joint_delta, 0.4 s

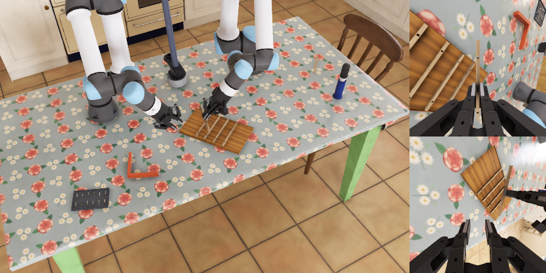R joints -4 -7 130 121 56 -5, 445 -179 928, 1 56 -83, -1 83 56, 28. L joints 22 12 124 143 56 13, 408 -14 878, -11 -57 -82, -17 -80 58, 5. Camera 1603 -565 2151, -62 28 -73, 42 91 -1

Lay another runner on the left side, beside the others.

R414426513397588407501 L627520409356704366495
